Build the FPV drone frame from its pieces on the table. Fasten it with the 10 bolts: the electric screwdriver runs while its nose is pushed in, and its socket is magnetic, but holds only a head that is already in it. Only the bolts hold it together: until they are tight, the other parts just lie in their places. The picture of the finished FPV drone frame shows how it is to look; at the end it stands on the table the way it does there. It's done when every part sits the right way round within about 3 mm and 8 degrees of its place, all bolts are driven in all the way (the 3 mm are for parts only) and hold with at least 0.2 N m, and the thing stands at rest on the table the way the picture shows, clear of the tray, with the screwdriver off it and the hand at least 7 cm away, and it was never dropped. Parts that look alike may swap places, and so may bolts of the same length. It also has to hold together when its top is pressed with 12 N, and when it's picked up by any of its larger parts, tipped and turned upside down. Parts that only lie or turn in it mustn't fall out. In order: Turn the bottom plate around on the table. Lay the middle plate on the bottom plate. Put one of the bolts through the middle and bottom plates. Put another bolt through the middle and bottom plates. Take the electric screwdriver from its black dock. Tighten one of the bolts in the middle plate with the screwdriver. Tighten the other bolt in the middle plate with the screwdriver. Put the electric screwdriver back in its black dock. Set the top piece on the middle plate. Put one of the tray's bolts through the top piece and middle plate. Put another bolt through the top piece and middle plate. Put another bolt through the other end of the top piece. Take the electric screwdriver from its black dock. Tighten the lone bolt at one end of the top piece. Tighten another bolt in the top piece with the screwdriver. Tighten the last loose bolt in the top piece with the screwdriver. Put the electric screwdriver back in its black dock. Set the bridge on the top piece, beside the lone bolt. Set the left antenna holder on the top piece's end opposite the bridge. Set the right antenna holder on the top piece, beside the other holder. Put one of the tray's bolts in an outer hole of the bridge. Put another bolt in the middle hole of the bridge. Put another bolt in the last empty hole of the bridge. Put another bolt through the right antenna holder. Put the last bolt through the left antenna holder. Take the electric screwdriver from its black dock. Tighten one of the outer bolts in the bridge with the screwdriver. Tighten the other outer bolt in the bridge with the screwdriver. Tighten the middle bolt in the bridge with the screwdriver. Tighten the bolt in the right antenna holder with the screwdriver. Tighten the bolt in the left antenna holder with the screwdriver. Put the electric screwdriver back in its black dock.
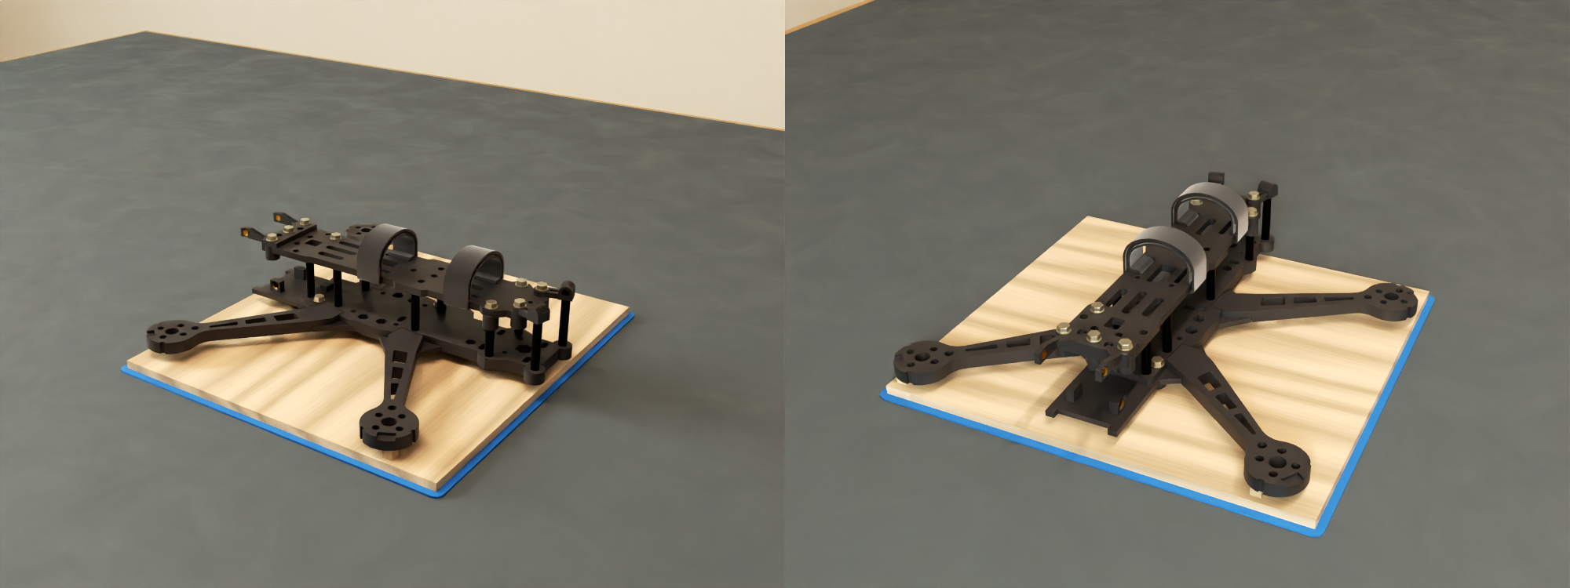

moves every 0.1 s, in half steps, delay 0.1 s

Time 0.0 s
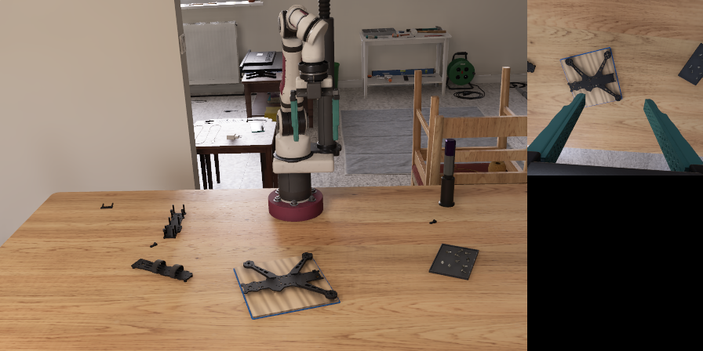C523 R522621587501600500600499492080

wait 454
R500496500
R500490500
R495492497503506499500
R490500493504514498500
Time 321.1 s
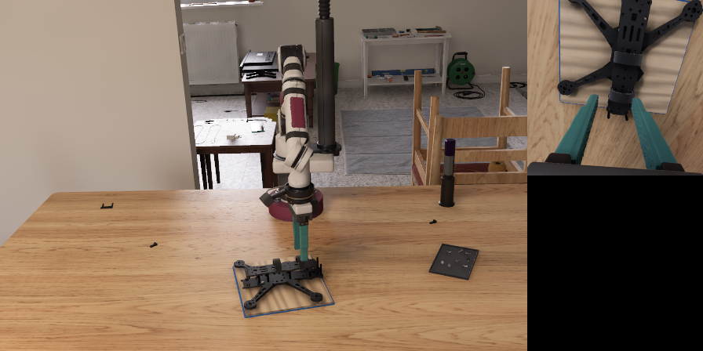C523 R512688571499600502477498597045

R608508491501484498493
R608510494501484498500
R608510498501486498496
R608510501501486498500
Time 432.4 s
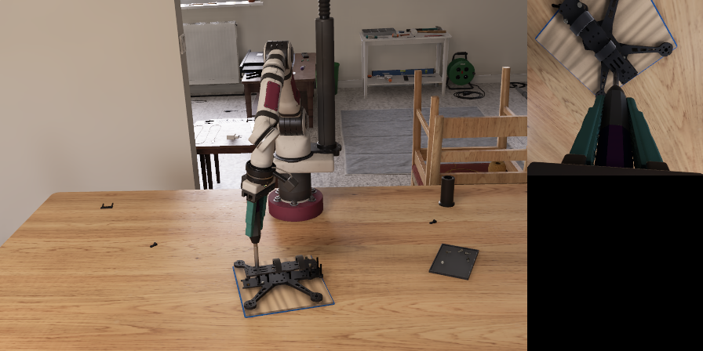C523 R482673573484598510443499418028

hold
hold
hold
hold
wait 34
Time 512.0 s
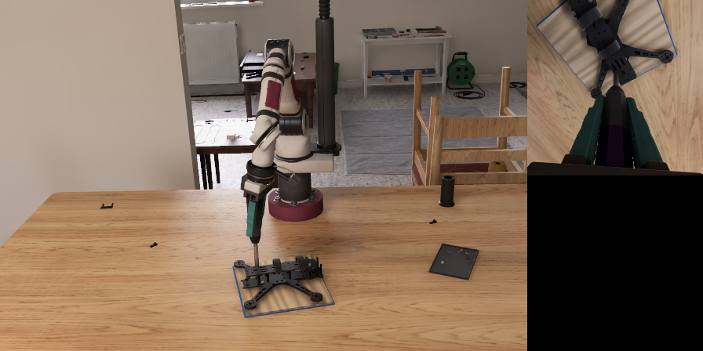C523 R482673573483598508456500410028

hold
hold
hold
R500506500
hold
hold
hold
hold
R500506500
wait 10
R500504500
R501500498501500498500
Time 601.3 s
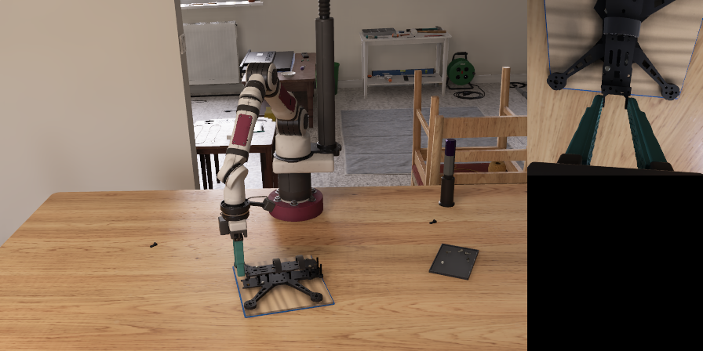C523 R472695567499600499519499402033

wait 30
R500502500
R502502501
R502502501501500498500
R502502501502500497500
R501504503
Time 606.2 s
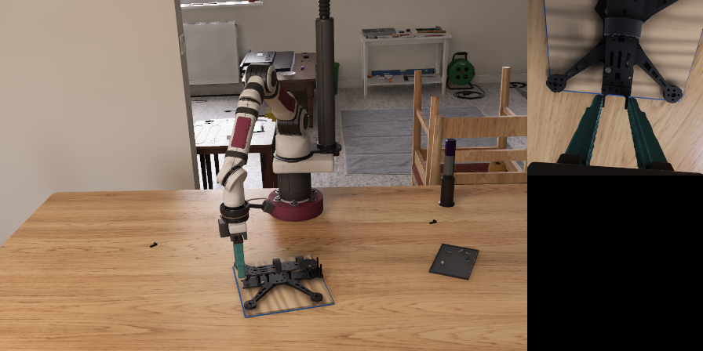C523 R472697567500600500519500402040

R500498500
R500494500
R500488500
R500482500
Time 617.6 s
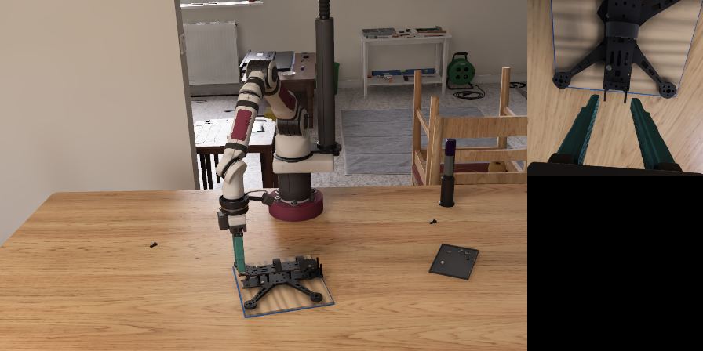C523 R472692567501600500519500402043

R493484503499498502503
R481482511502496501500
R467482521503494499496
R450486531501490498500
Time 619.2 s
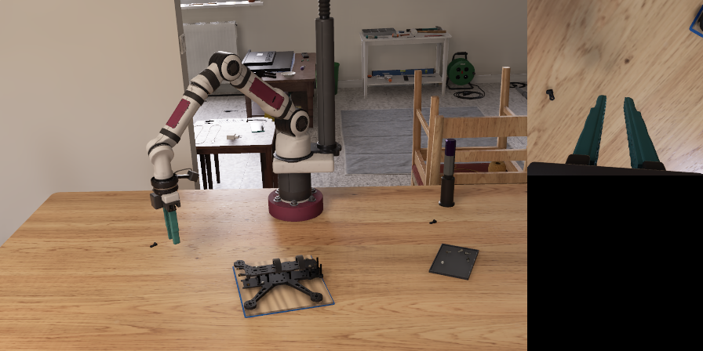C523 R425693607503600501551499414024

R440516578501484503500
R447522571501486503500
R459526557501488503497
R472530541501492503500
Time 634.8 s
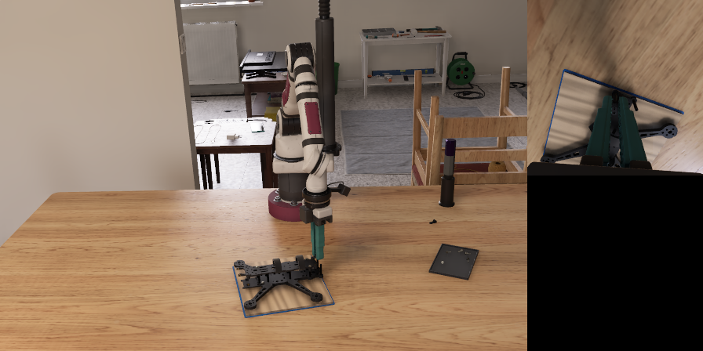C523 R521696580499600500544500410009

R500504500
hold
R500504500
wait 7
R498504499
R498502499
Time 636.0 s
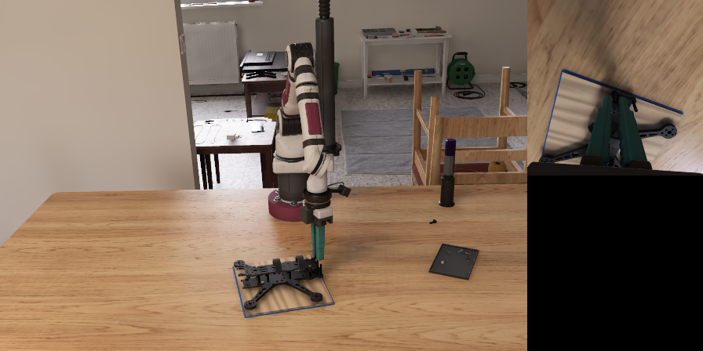C523 R521697580499600500544500410009

hold
R500502500
R502502501
hold
hold
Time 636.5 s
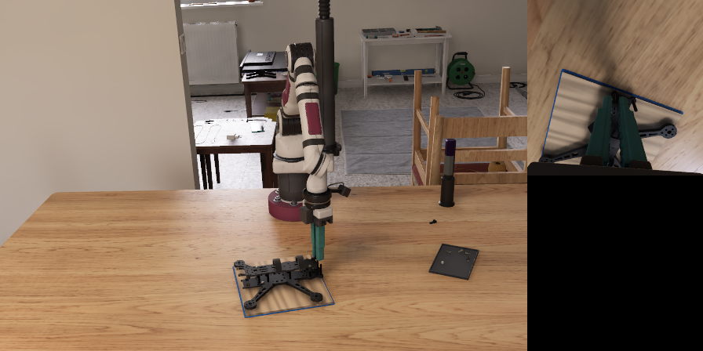C523 R521697580499600500544500410009

R501502503
hold
R498502503
hold
R497502501
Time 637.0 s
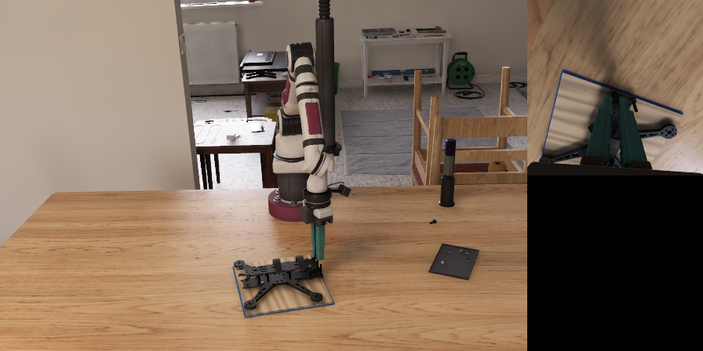C523 R521697581499600500544500410009

hold
R498502499
hold
R498500496
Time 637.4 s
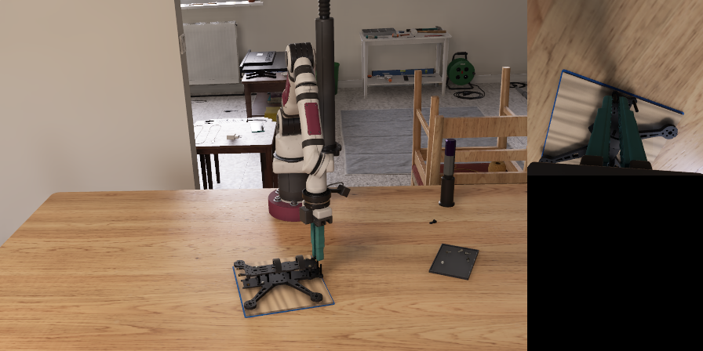C523 R521697581500600500544500410009

hold
R499500497
hold
hold
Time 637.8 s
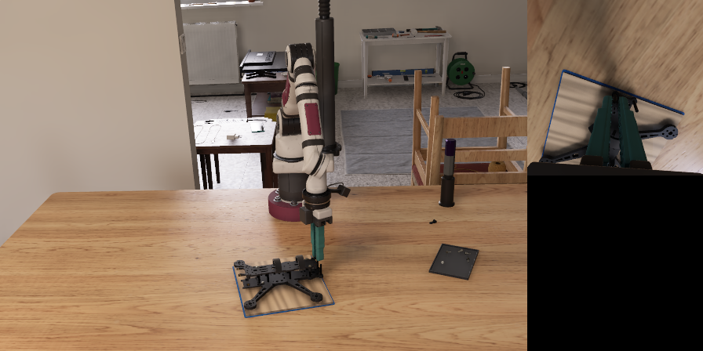C523 R521697580499600500544501410009

R500500500
hold
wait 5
R500500500500500500514
R500500500500500500506
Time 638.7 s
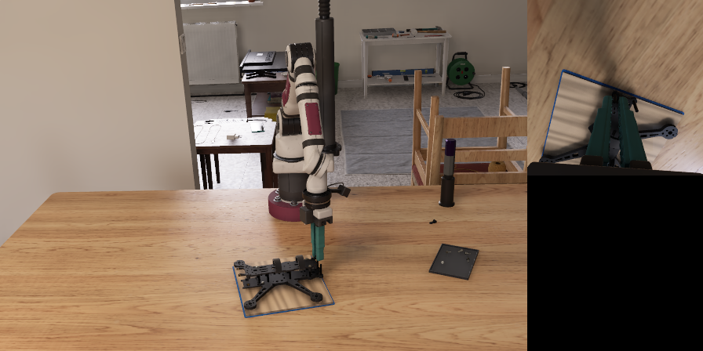C523 R521697580499600500544500410009

hold
hold
hold
hold
hold
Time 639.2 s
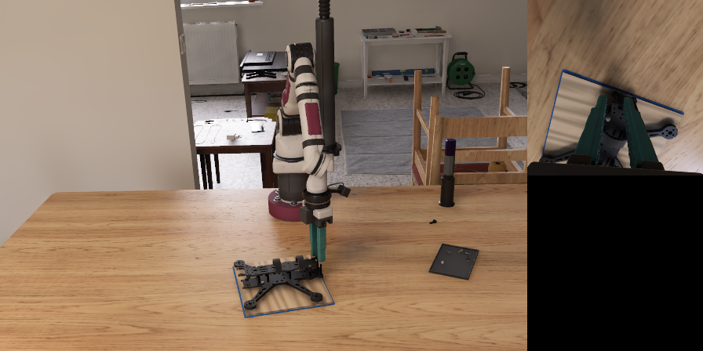C523 R521697580499600500544500410023

hold
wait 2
R500498500
R500492500
R500486500
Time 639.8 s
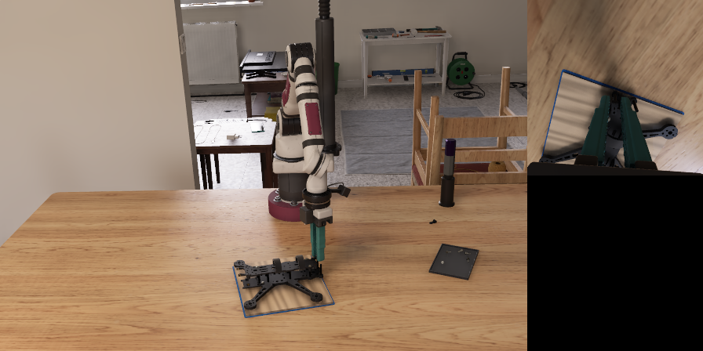C523 R521697581499600500544500410015

R500482500
R500482500501502498500
R499484497
R501490498
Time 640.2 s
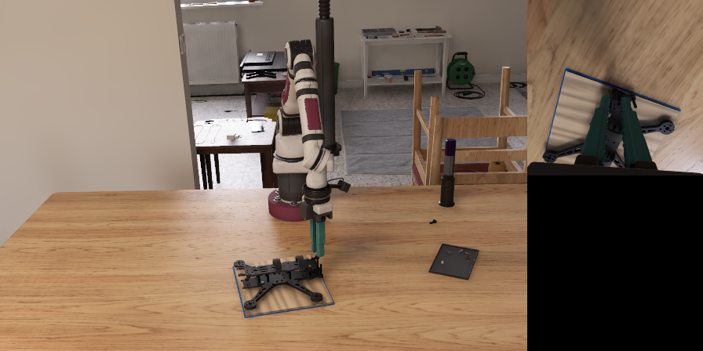C523 R521693580500600500543500410015

R500496500
hold
hold
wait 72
R502494501500498500500
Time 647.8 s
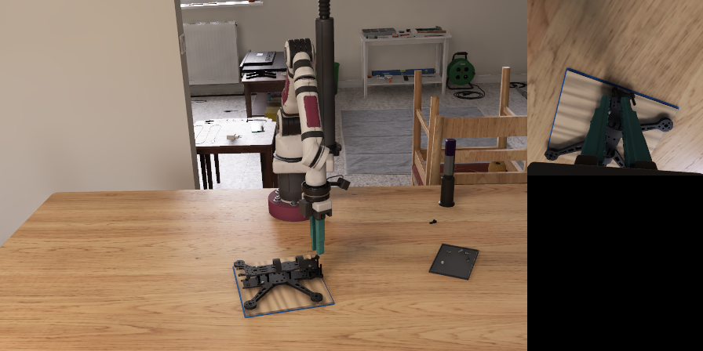C523 R521692580500600500543500410015

R503486499
R513482502500488500500
R529480503500476500500
R552482506500460500500
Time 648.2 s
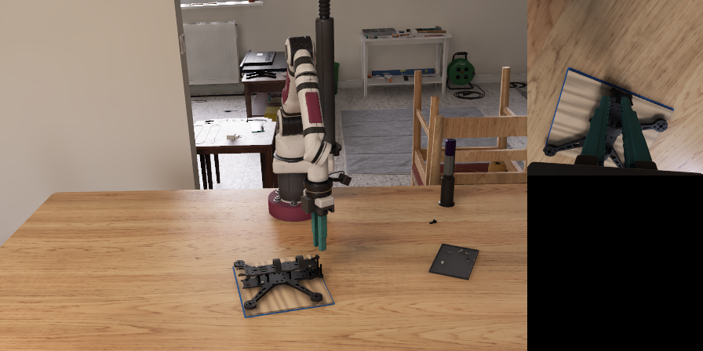C523 R524689581500600500551500414015

R573490510500444500500
R586498515501430498500
R593506519501422498500
R597510524501418498500
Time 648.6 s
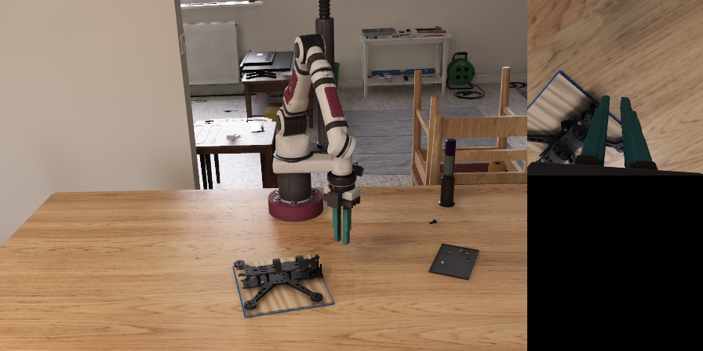C523 R539687583499600500581501441015

R595510531501420498500
R596510536501420498500
R597510542501418498504
R595510549502418497500
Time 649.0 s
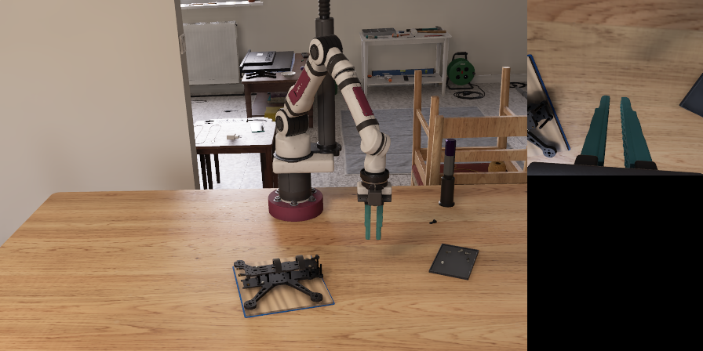C523 R559689590499600500600501497015

R591510554502418497500
R588510559501418498497
R586512563501418498500
R582512568502418497500
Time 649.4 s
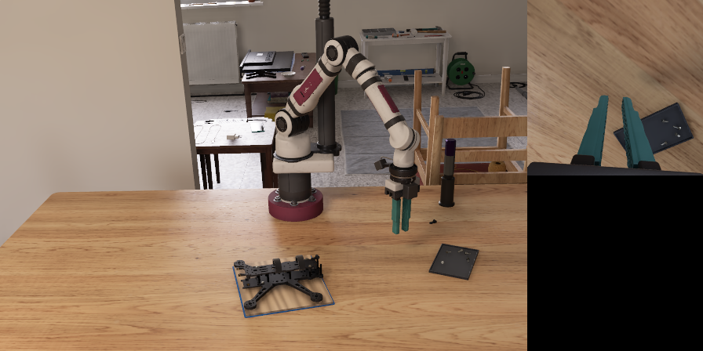C523 R580692603499600500580501560015

R578510574502418497500
R574510579501418498500
R569510583501418498500
R563510586504418498500
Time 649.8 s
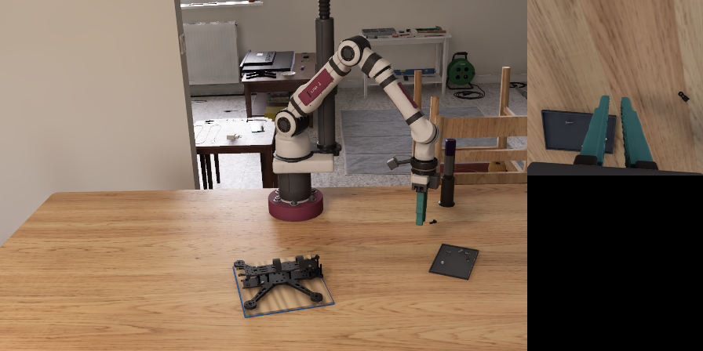C523 R594694617499600499539501592016

R560510589504418498504
R553514586501424498500
R544520581501432498500
R535526567502446497497
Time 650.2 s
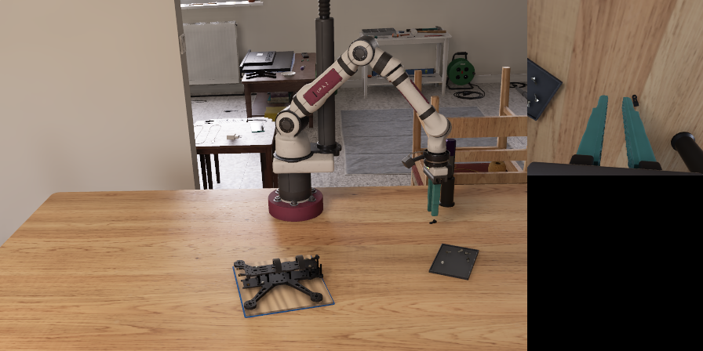C523 R606696635499600499483501599020

R524530547502462497500
R511528527501478498500
R504524512
R501514503
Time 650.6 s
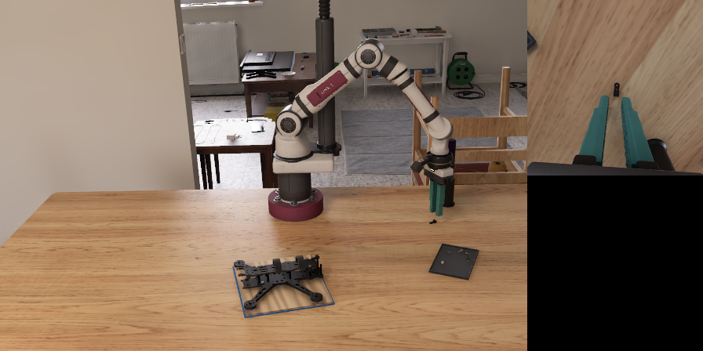C523 R610702644500600500460500592017

hold
hold
hold
hold
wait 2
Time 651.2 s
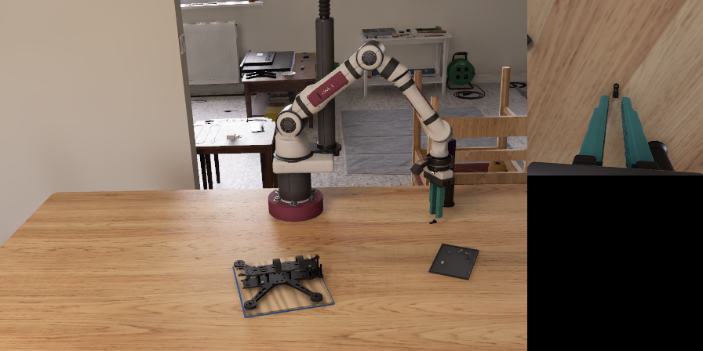C523 R610703644500600500460500592017

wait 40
R500502500500498500500
R500510500
R500516500502498501500
R500522500502498501500
R500524500500498500500
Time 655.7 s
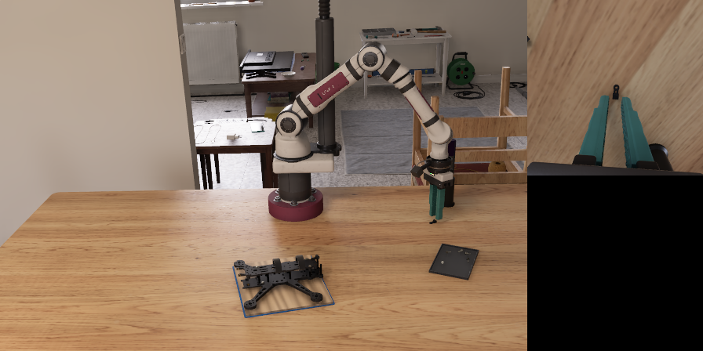C523 R610706644500600501459499591017

R499520502
R500512500500498500484
R500506500
R500506500500500500500
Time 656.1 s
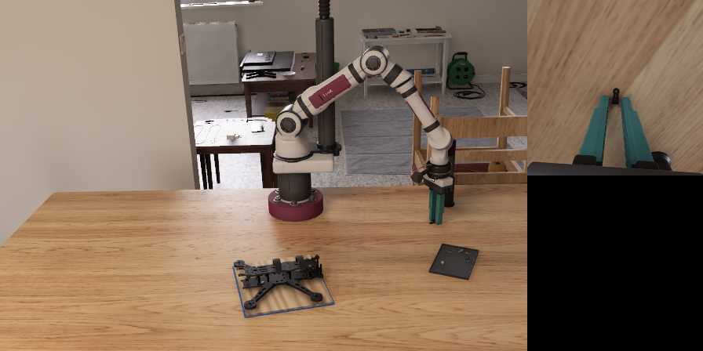C523 R610709644500600500457500591009

hold
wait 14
R499500502
R499492502
R498476496
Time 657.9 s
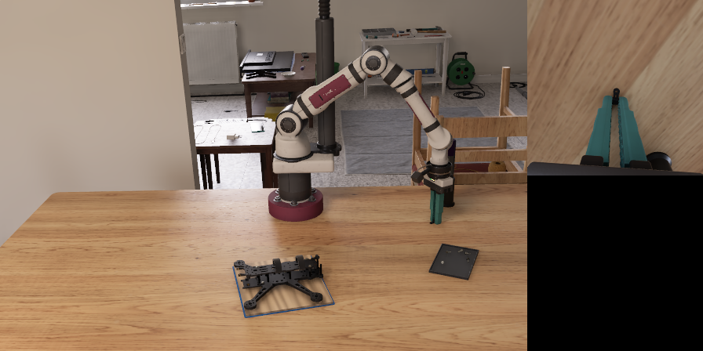C523 R610709644500600500458500591008

R495462489500502500500
R489458473500504500500
R483460454500506500500
R473468436502508501500
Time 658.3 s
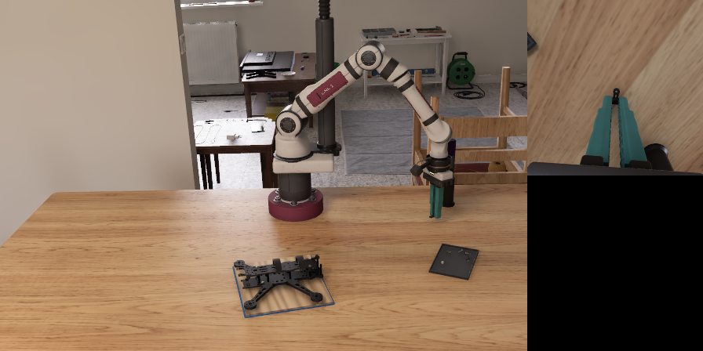C523 R608701640500600501459500591008

R464482418499512502500
R453490408499514502500
R446492408499514502500
R441492409497514501500
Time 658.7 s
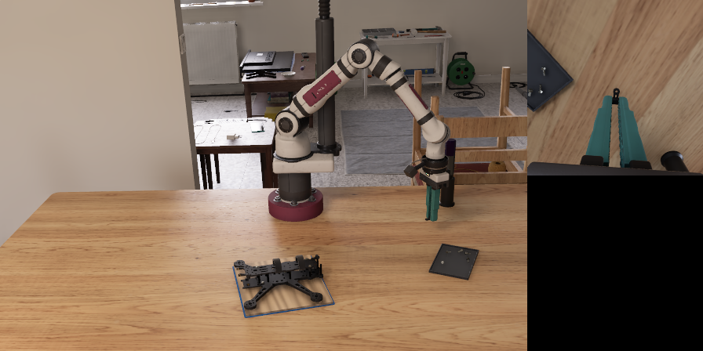C523 R600697623500600502467498595008

R436492413497512501500
R431494417499512502500
R427496422498514503500
R425494425496514502500
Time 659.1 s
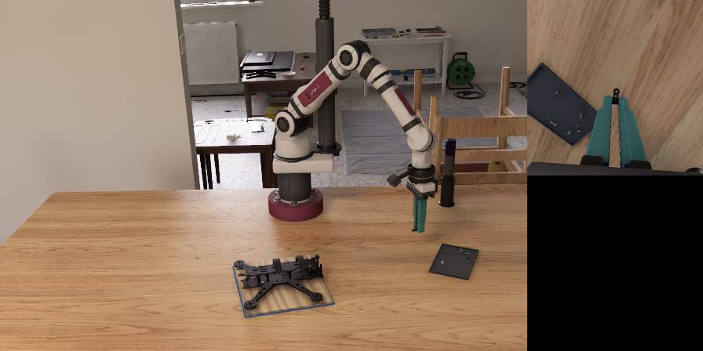C523 R586695605501600502476498597008

R421492427497514501500
R418492432499514502500
R413494436498514503500
R409494441498514503500
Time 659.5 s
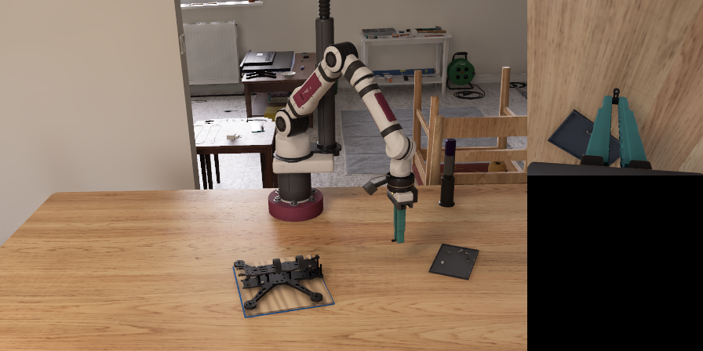C523 R571694592501600501485499599008

R406492446499514502500
R403492451499512502500
R399492456498512503500
R399492463498514503500
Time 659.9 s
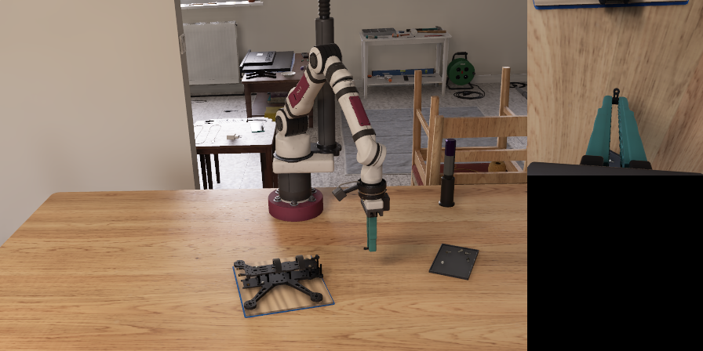C523 R549692579501600501496499600008

R399494468499514502500
R408498476499512502500
R422506483499510504500
R445514489499508504500
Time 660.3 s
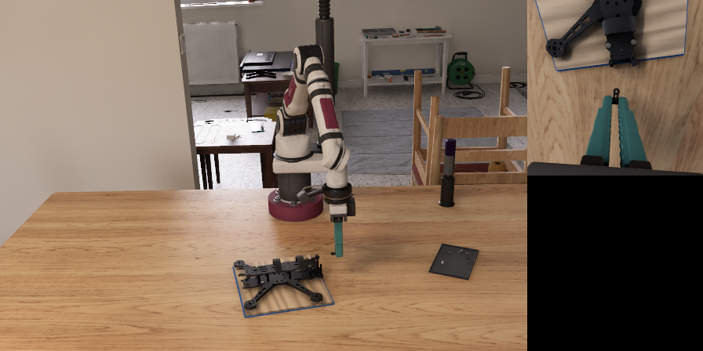C523 R529691574502600500506500600008

R467520492
R483518496
R493514500
R497508501
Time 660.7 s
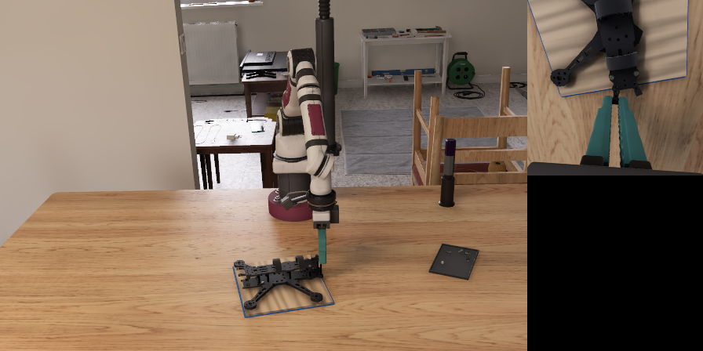C523 R523695573500600500508500600008

R500504500
hold
hold
hold
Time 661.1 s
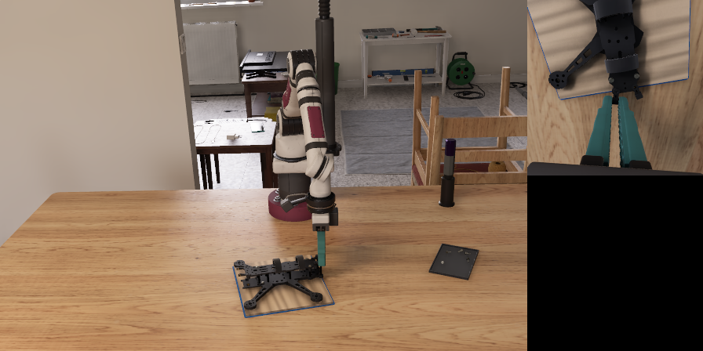C523 R522696573500600500508500600008

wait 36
R500502500
R500502500500502500500
R500502500
R500504500
hold
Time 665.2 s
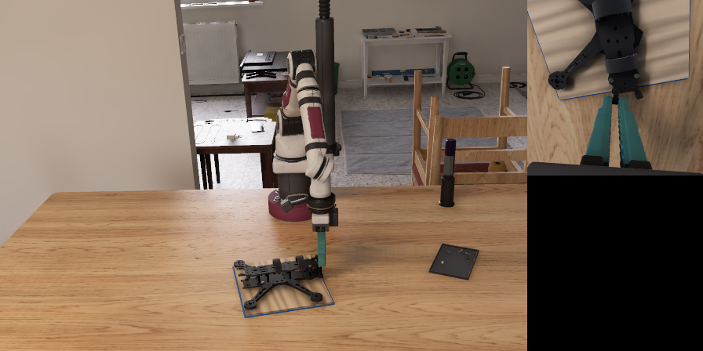C523 R522696573500600500509500600008

R500504500
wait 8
R499502497
hold
hold
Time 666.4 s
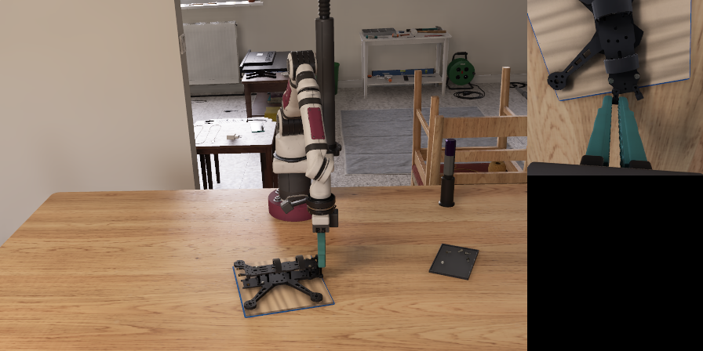C523 R522697572500600500509500600008

hold
R502502501
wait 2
R501502503
hold
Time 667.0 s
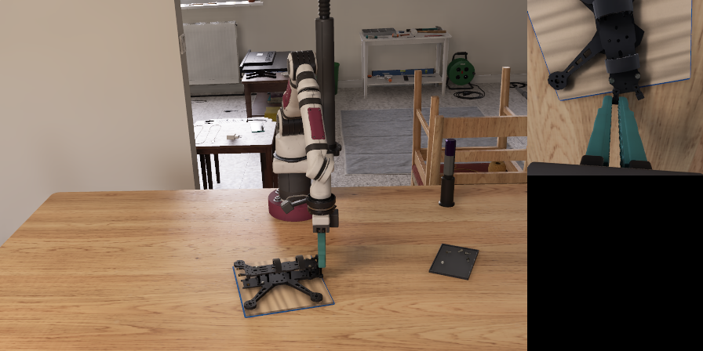C523 R522697572500600500509500600008

R499502502
hold
R497502501
hold
R498502499
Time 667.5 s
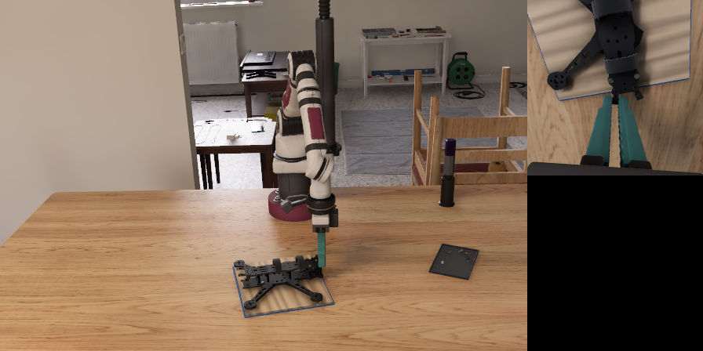C523 R522697573500600500509500600008

hold
R499502497
hold
hold
